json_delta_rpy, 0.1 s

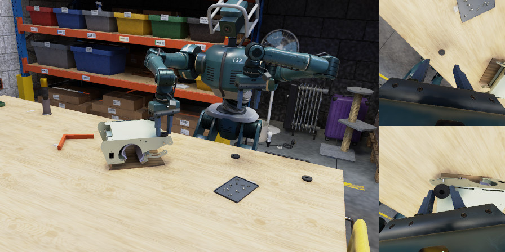R 596 -68 138, 0 0 -100, 87 -49 0, 38. L 409 200 242, -1 0 -100, 62 -79 0, 58. Base. Camera 1584 458 579, -86 -37 -35, -41 91 6

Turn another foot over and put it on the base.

{"right": {"grip": 0.53}}
